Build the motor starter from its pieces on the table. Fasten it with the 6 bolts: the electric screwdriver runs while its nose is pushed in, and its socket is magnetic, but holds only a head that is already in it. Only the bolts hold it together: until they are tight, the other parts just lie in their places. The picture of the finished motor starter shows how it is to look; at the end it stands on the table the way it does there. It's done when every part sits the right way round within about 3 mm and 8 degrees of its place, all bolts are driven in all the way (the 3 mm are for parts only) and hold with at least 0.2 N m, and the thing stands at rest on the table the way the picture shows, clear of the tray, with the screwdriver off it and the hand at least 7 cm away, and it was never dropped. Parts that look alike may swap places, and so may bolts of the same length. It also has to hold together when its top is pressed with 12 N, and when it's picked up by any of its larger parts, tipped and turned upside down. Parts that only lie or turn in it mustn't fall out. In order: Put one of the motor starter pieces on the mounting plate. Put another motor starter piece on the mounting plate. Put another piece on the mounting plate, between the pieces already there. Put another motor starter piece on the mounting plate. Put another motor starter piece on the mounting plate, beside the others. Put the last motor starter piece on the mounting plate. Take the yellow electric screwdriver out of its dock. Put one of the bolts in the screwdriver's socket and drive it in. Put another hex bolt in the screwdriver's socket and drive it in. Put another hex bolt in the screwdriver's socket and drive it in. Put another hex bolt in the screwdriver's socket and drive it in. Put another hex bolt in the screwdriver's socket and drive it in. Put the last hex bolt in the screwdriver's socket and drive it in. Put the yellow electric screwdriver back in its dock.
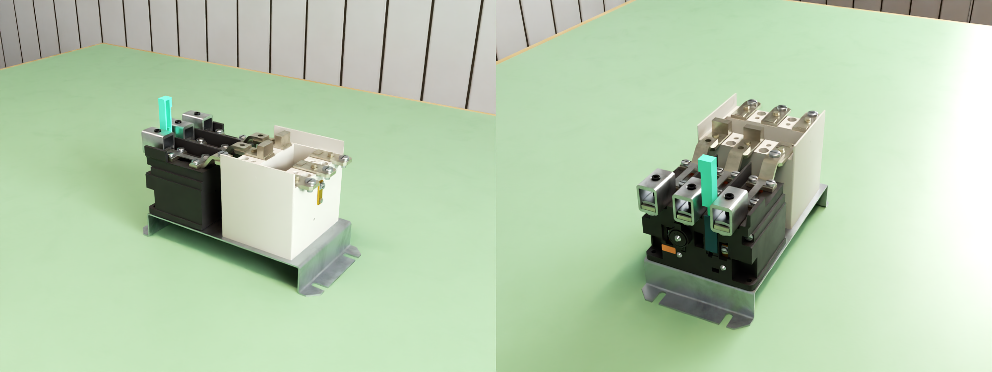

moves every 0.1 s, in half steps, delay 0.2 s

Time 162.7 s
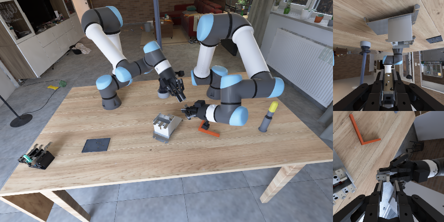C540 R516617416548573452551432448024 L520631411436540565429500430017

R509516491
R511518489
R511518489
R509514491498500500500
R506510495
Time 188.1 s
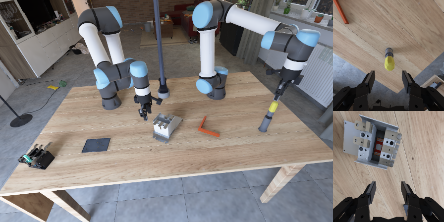C540 R465647420501600500477500403056 L641624421500600501573500569060

R398500474500470502500
R400500474500468502500
R400498472500468502500
R400498472500468502500
R396498472500468502500
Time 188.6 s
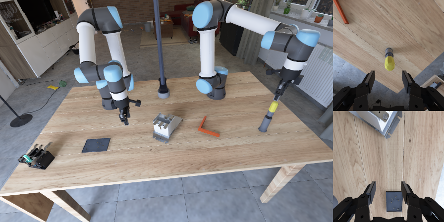C540 R438647412501600499507499400056 L641624421500600500573500569060

R400498472500470502500
R400500472500470502500
R400502472500468502500
R400500472500468502500
R398500474500468502500
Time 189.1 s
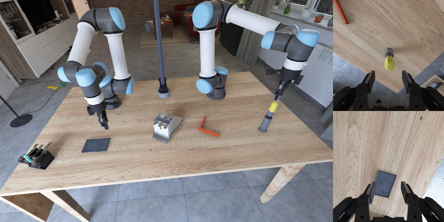C540 R410647405501600499535499406056 L641624421500600500573500569060

R400500474500470504500
R398500472498470504500
R398498470498468502500
R400498470500468502500
R398500470500468502500
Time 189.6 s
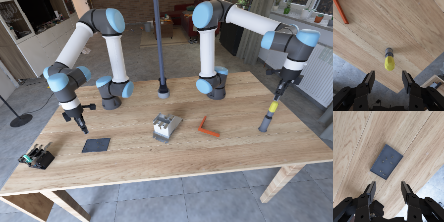C540 R382647398500600498561499421056 L641624421500600500573500569060

R398498470500470502500
R402498470500470502500
R404500470500470502500
R402500472500468502500
R400500472500468502500
